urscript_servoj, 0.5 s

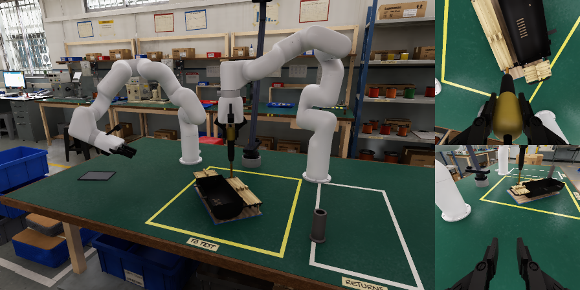R joints -31 31 -16 105 29 108 -166, 367 -482 135, -28 86 -42, 95 31 0, 30. L joints 30 -12 24 126 5 66 -108, 294 -10 245, 0 1 -100, 35 -94 -1, 34. Camera 1280 342 530, -88 -37 -30, -38 92 -2
servoj([-0.5480, 0.5404, -0.2772, 1.8408, 0.5142, 1.8856, -2.8989]) # right
rq_move(169) # right
servoj([0.5300, -0.2153, 0.4120, 2.1980, 0.0836, 1.1482, -1.8898]) # left
rq_move(157) # left

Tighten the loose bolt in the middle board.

servoj([-0.5474, 0.5400, -0.2773, 1.8408, 0.5135, 1.8853, -2.8980]) # right
servoj([0.5301, -0.2167, 0.4114, 2.1956, 0.0840, 1.1511, -1.8902]) # left
rq_move(255) # left
